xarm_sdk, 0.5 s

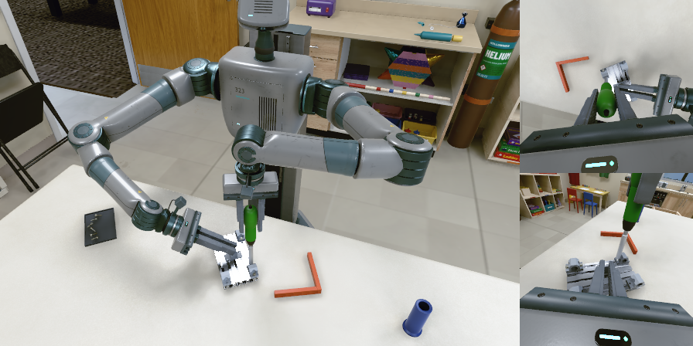R 527 72 61, -24 85 -46, 96 28 1, 10. L 541 139 195, 0 0 -100, 43 -90 0, 36. Base. Camera 1135 379 889, -73 -27 -63, -35 94 1
right.set_servo_cartesian([526.9, 71.9, 60.6, 179.2, -62.4, 106.8])
right.set_gripper_position(63)
left.set_servo_cartesian([541.4, 139.2, 194.8, 179.8, 0.0, 25.4])
left.set_gripper_position(240)
base.move(0.0, 0.0, 0.0)

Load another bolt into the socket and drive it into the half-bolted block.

right.set_servo_cartesian([526.5, 71.5, 56.8, 179.6, -61.9, 106.4])
right.set_gripper_position(65)
left.set_servo_cartesian([542.2, 139.0, 189.2, 179.7, 0.1, 25.4])
left.set_gripper_position(176)
